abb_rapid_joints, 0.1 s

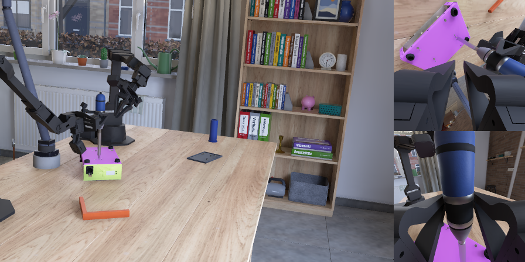R joints 68 1 135 1 -51 -1, 241 -28 990, 38 92 9, 92 -39 0, 34. L joints 50 9 88 37 72 33, 257 50 982, -29 -55 -78, -5 -81 58, 13. Camera 897 -1465 1298, -21 95 -22, 97 23 7
T_ROB_R: MoveAbsJ [68.1,1.1,134.6,1.1,-50.7,-0.7], vmax, fine, tool0;
T_ROB_R: g_MoveTo 33.8;
T_ROB_L: MoveAbsJ [50.2,8.7,87.8,37.4,71.6,33.1], vmax, fine, tool0;
T_ROB_L: g_MoveTo 12.7;

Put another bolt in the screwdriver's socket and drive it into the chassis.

T_ROB_R: MoveAbsJ [68.3,1.4,134.7,1.2,-51.1,-0.7], vmax, fine, tool0;
T_ROB_R: g_MoveTo 29.5;
